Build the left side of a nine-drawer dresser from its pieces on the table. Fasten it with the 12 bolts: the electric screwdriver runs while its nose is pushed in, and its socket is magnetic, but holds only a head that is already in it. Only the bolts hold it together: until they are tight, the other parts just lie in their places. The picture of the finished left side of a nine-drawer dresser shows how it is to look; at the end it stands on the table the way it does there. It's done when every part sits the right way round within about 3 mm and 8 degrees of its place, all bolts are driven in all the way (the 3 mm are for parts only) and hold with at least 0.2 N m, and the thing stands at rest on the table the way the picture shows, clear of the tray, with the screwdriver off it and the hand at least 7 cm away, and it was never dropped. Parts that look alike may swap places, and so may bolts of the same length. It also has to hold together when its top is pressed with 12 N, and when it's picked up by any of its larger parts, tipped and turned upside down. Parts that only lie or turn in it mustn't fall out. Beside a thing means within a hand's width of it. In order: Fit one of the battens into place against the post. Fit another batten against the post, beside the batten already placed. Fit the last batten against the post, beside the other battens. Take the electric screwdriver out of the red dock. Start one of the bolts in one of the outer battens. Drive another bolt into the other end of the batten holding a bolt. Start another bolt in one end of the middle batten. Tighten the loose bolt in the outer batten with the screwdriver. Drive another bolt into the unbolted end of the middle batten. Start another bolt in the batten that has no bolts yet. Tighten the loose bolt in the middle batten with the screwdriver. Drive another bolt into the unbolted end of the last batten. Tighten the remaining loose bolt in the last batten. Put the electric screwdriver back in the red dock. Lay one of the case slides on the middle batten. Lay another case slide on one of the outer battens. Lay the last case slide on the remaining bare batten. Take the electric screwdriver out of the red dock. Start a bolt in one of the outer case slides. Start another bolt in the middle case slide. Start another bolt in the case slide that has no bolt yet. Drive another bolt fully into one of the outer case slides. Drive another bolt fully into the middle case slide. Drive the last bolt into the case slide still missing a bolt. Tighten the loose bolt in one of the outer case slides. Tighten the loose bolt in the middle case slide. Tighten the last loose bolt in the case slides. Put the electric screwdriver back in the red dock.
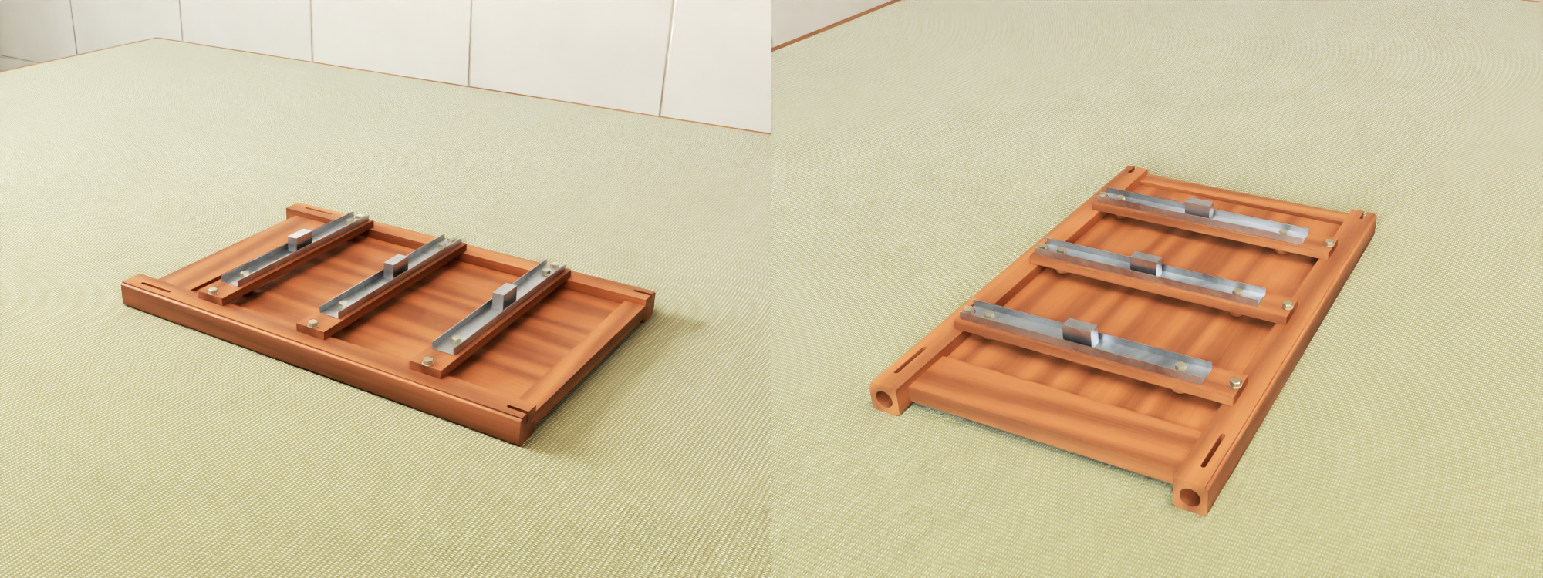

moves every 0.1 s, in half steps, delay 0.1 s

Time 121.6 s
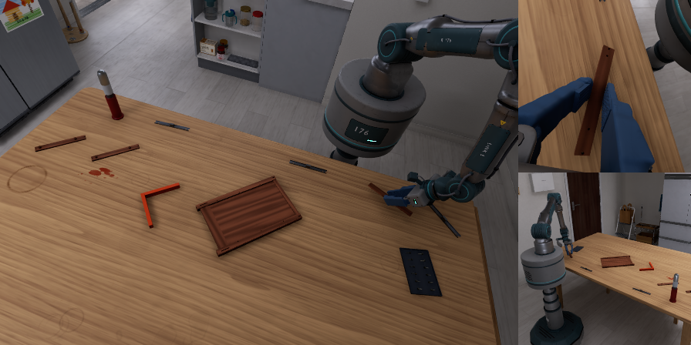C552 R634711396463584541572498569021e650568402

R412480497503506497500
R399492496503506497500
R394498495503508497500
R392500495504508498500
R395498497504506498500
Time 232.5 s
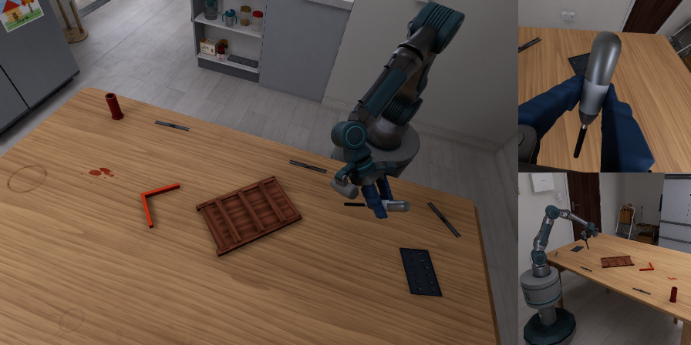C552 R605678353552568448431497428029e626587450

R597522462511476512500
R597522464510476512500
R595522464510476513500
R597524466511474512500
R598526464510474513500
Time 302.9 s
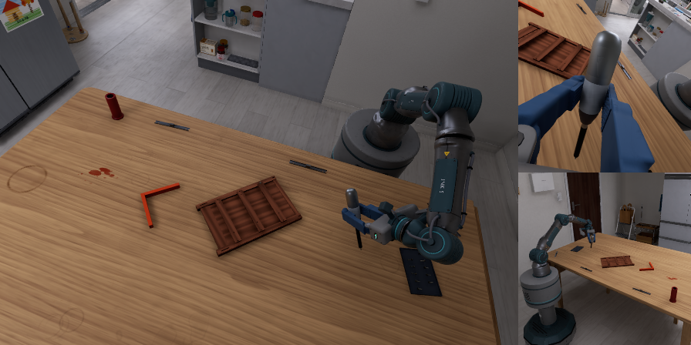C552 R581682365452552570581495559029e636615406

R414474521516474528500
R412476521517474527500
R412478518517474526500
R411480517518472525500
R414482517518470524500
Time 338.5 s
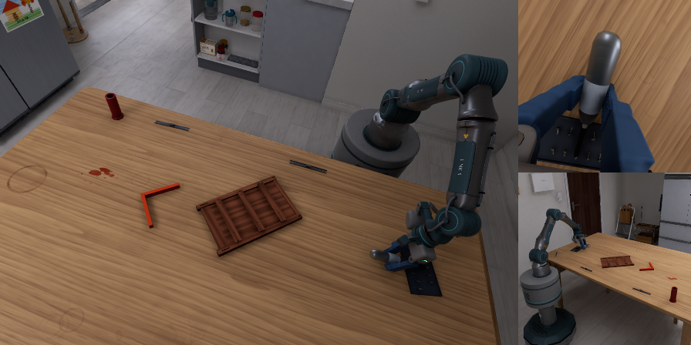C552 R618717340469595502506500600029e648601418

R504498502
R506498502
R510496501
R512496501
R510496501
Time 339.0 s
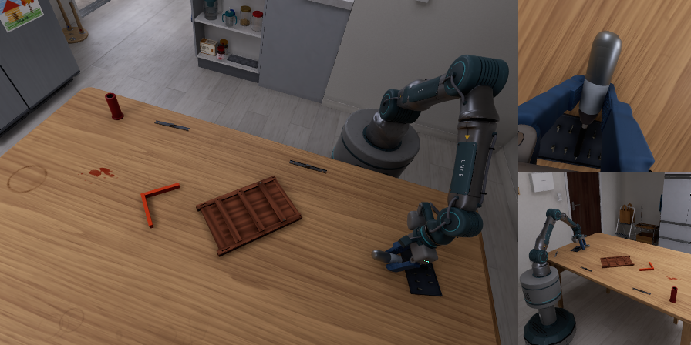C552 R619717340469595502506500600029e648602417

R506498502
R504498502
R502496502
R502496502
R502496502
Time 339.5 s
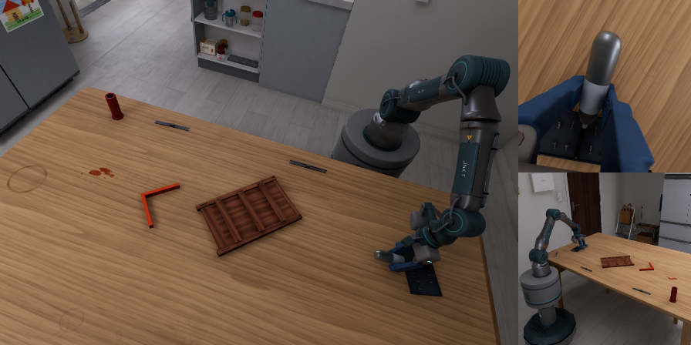C552 R621717340470595502506500600029e649602417

R502496502
hold
hold
hold
hold
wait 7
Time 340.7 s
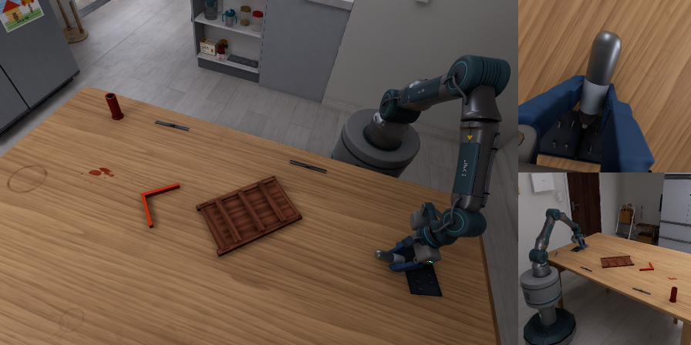C552 R621717340469595502506500600029e649602417

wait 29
R500494502
R498490502
R494476504500500502500
R486456507
R473440514500502504500
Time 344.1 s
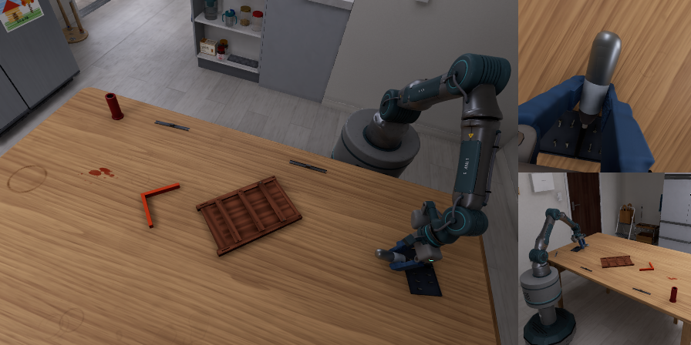C552 R621714340469595502506500600029e649601418

R455432523503504510500
R438438532505506516500
R423450542506508522500
R414458547506510526500
R409464551507510527500
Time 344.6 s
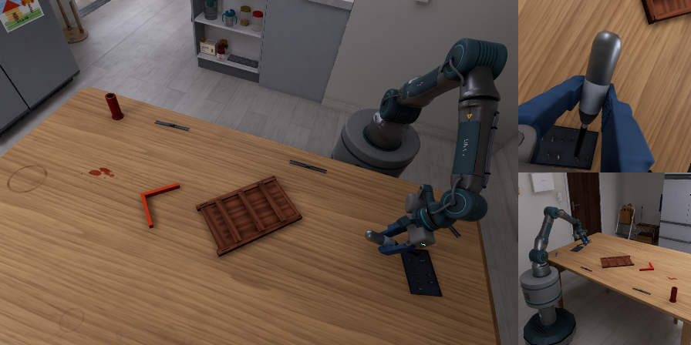C552 R605700348457590507511498599029e647595426

R408466551508510529500
R410466549508510529500
R414466546507508529500
R415466545507508527500
R417468546507508527500
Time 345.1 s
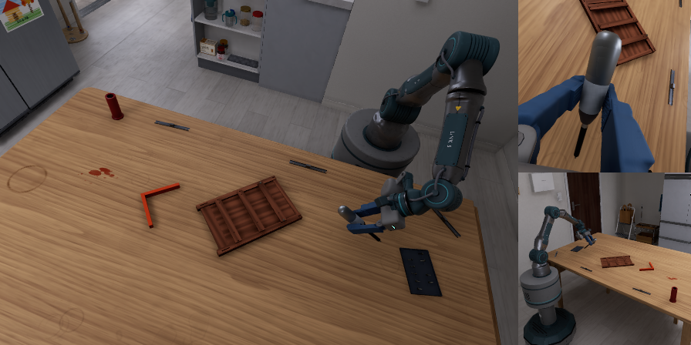C552 R581691361437576517520495598029e643594429

R421470545506506527500
R424472543506504527500
R425470542506504527500
R423472539505504528500
R423472540504502526500
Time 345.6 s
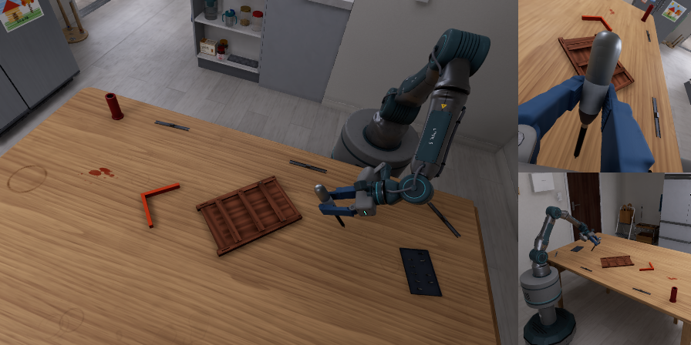C552 R559684372422557524527495596029e638594431

R422476543505500526500
R422478541505500526500
R421480539505500526500
R422482540504498524500
R421482538504498524500
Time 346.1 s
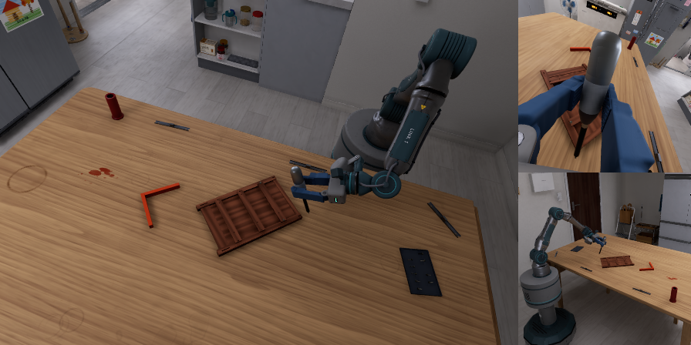C552 R538679383411537527528498596029e630595432

R422482534504496524500
R422486532504496522500
R421488536504494522500
R421488537504494522500
R423490538503492520500
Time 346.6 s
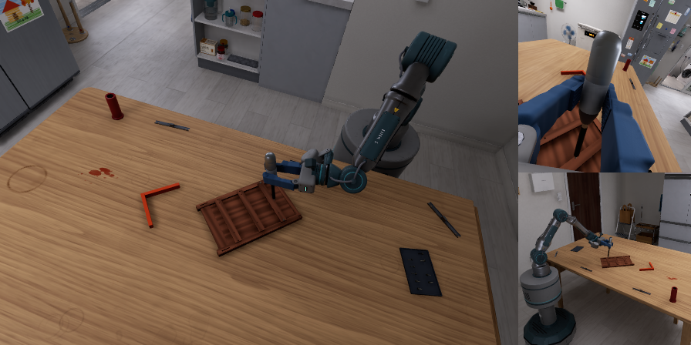C552 R516675392405517525525500597029e620598432

R424490535502492518500
R427496532504492516500
R440504526503492514500
R457516519502494510500
R476520513501496506500
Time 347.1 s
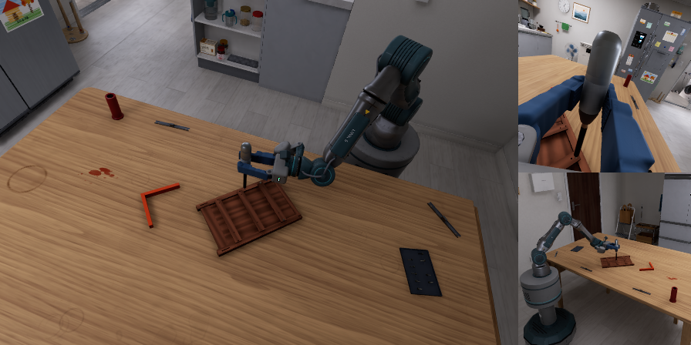C552 R496675400402503519519500598029e608604434

R491518506
R500510502
hold
hold
hold
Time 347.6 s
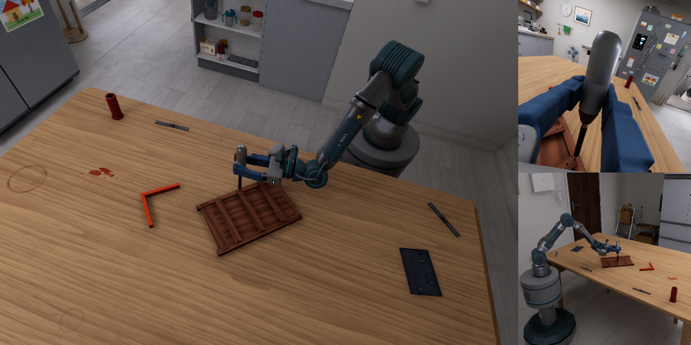C552 R494679401402501517517500598029e604607433

hold
hold
hold
hold
hold
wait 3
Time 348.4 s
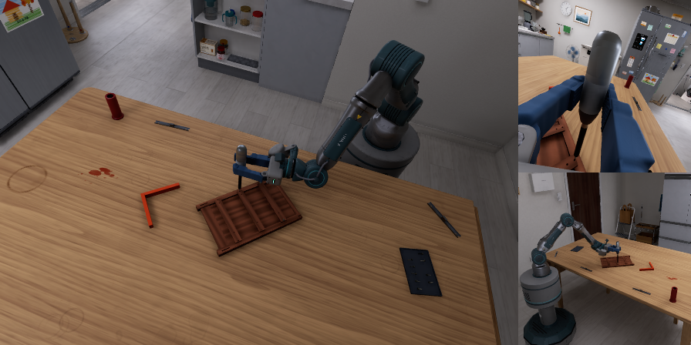C552 R494679401402501517517500598029e604607433

hold
hold
hold
hold
hold
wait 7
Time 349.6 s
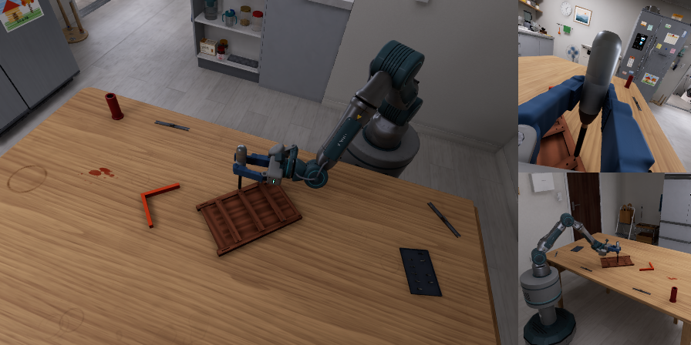C552 R494679401402501517517500598029e604607433

hold
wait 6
R502498500
R504500499
R504500499
R504500501
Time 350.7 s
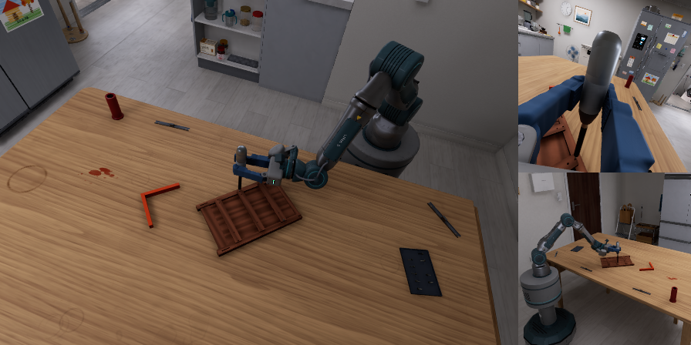C552 R494680401402501517517500598029e603607433

R502498502
R502498502
hold
R502498502
hold
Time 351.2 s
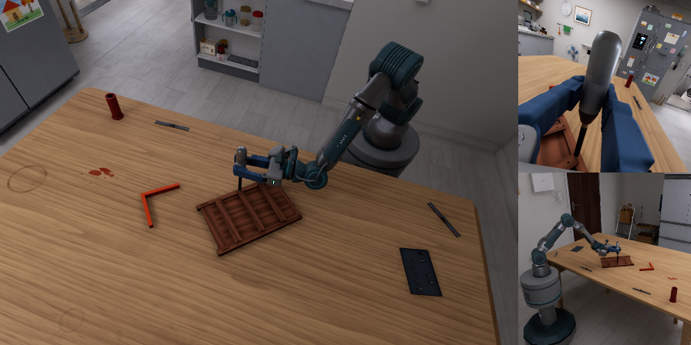C552 R494681401402501517517500598029e603608433

hold
R502498502
hold
R502498500
hold
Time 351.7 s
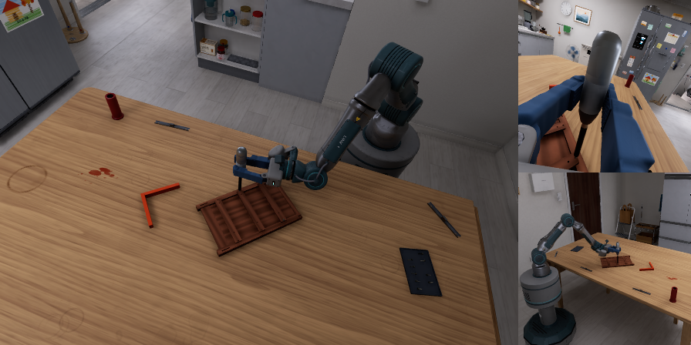C552 R494681401402501517517500598029e603608433

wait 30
R502498502
hold
R502498502
R502498502
R502500502
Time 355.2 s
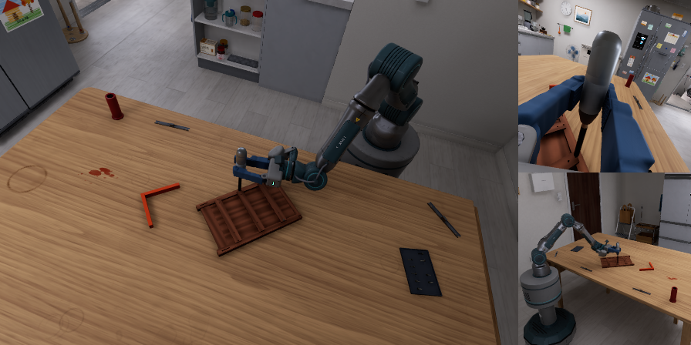C552 R494682401402501517517500598029e603608432

R502500502
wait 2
R502496502
hold
R502496500
hold
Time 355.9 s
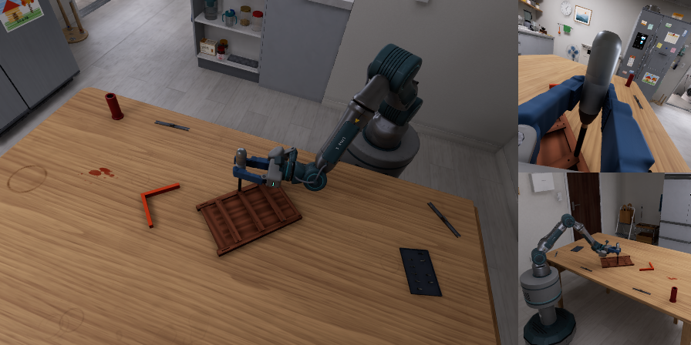C552 R494683401402501517517500598029e602609432

R502498500
R504498501498500502500
hold
R502498500
hold
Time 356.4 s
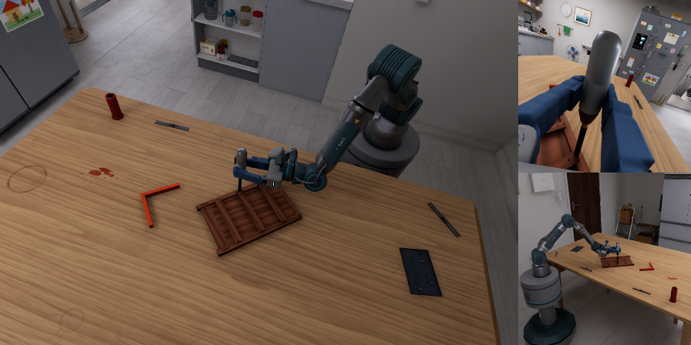C552 R494683401402500518518500598029e602609432

hold
hold
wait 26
R502500502
R502502502
R502504502
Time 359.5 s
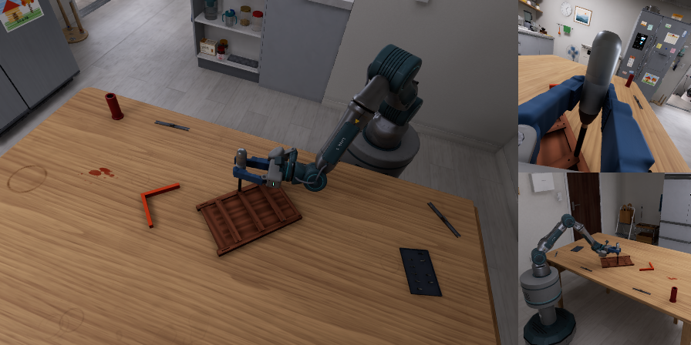C552 R494683401402501517517500598029e602609432

hold
R502502502
hold
R500502502
hold
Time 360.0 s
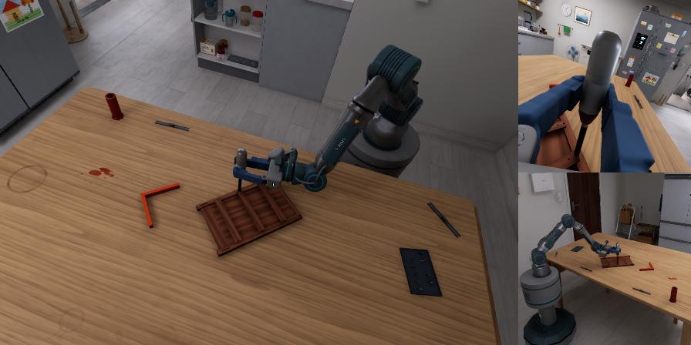C552 R494683401402501517517500598029e602609432

R500502500
R502502500
hold
hold
hold
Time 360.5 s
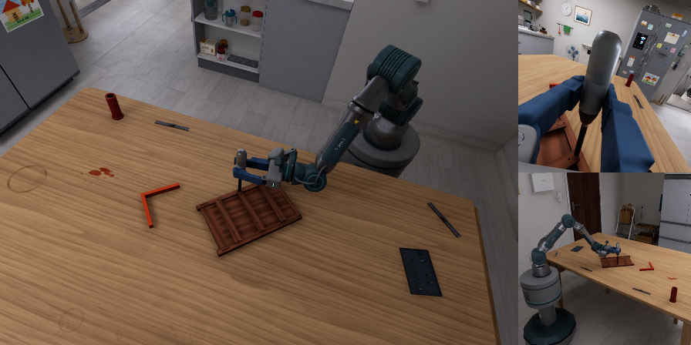C552 R494683401402501517517500598029e602610432

R500504502
hold
hold
R502498500
R502496502
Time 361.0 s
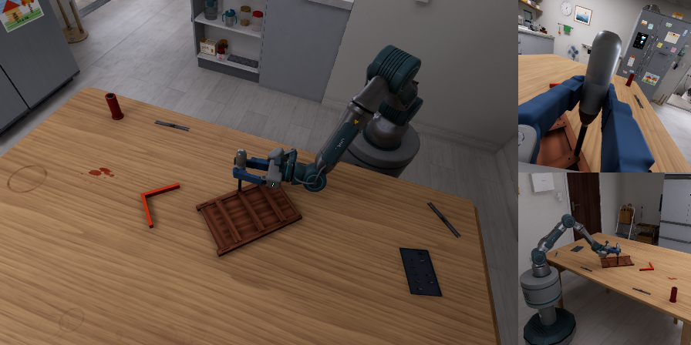C552 R494684401402501517517500598029e602610432

hold
hold
hold
hold
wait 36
R498498500500500498500
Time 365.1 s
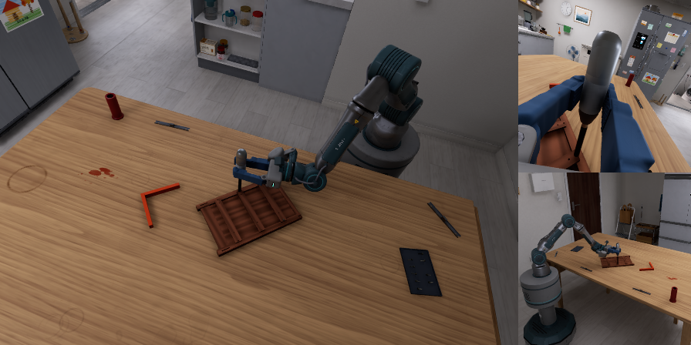C552 R494683401402501517517500598029e602609432

R494500501499500494500
R485502505496500487500
R475504508494500477500
R467508510493500471500
R465512510494500467500
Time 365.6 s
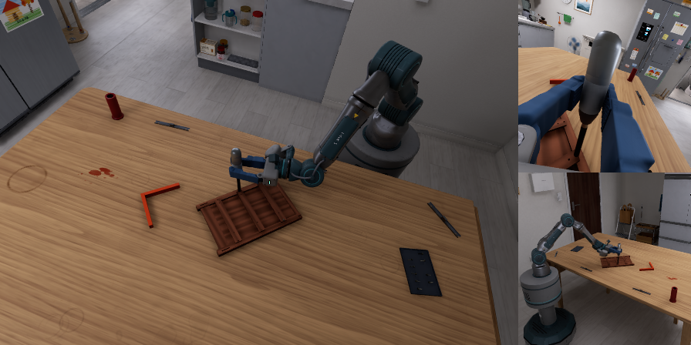C552 R490684402402512518518500598029e602607435

R463514511494500465500
R463516509494498465500
R467508508494498469500
R475496509496500478500
R496476511501506492500
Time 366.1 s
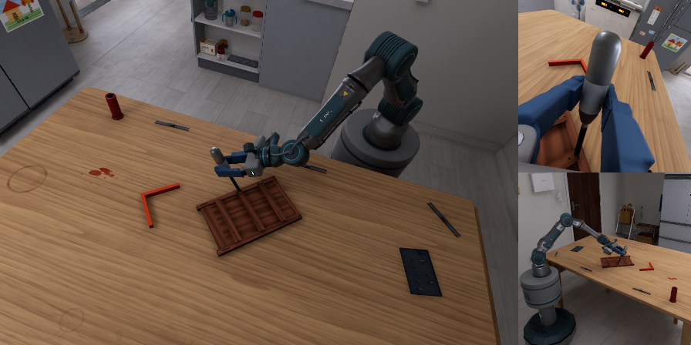C552 R480689404412545516518500598029e600605441

R521460517505512503500
R557452522511520514500
R583456526515526525500
R598460524517526535500
R603466521514520542500
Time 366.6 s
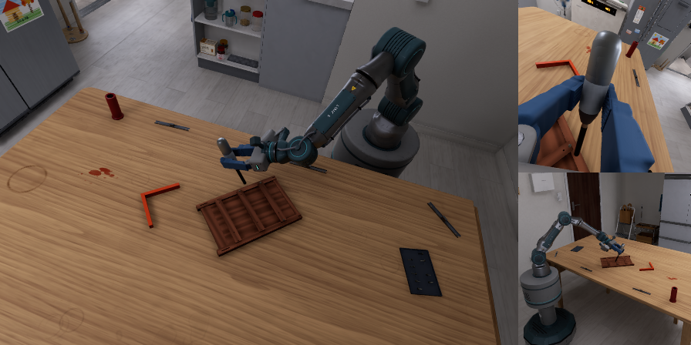C552 R489680408413539530530495595029e606601440

R600476517512514544500
R588488514508508542500
R563506508505504530500
R539518505503502518500
R519522503502502510500
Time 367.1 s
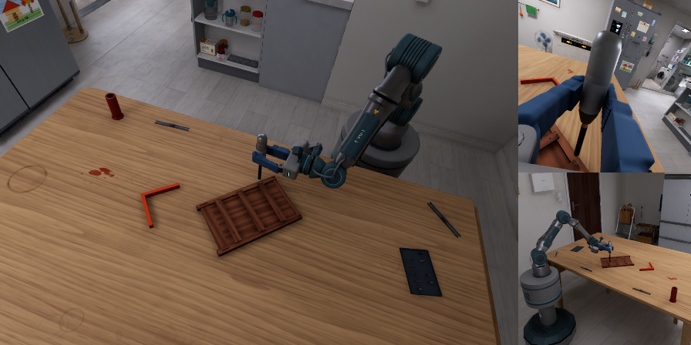C552 R512677412409504541541500591029e612602433

R507518501500500504500
R503508501
hold
R503496501
hold
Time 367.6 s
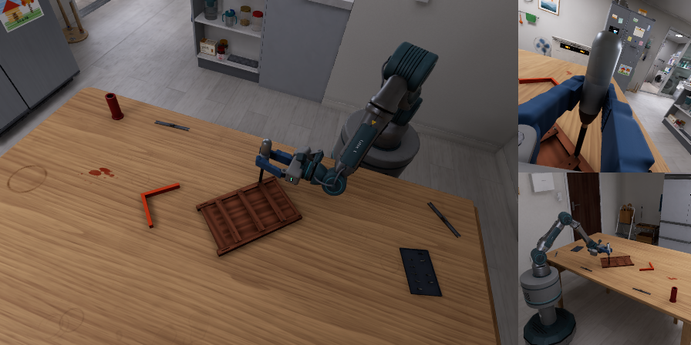C552 R514681412409500541541501591029e611605430

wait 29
R505498502
R506502504
R505502502
hold
R504498503
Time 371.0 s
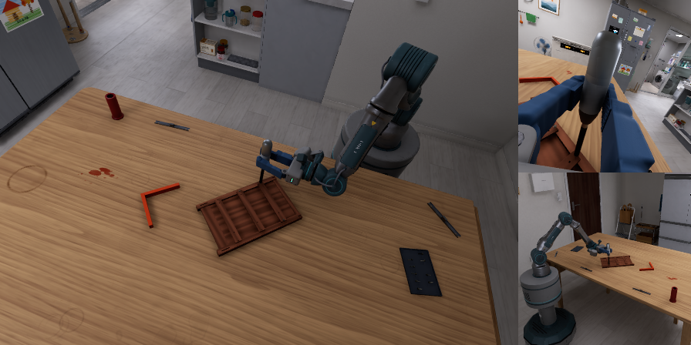C552 R515682412409500541541501591029e611605429

hold
hold
R501498502
R503500501
hold
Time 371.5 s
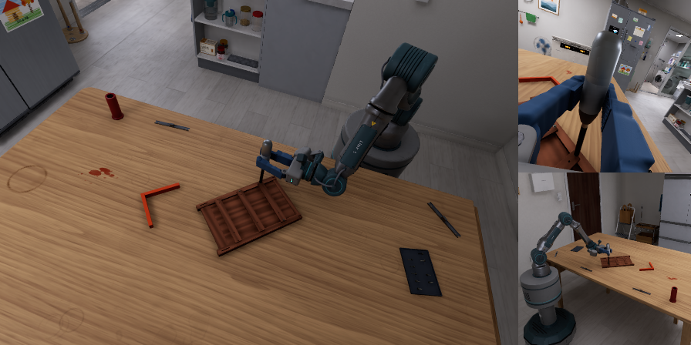C552 R515682413409500541541501591029e610606429

R503502501
R503504501
R503504501
hold
R502504499
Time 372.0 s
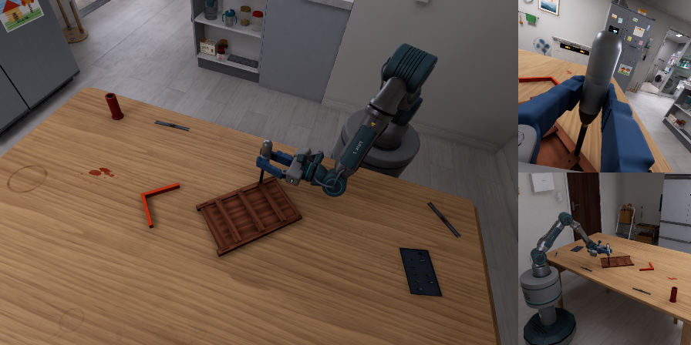C552 R515683413409500541541501591029e610606429

hold
hold
hold
hold
hold
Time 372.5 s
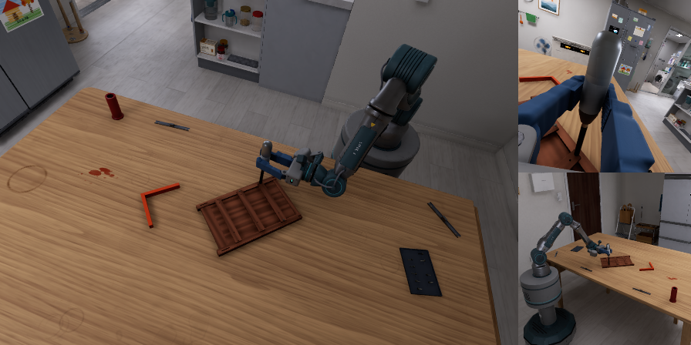C552 R515683412409500541541501591029e610606429

hold
hold
R501498502
R501496502
hold
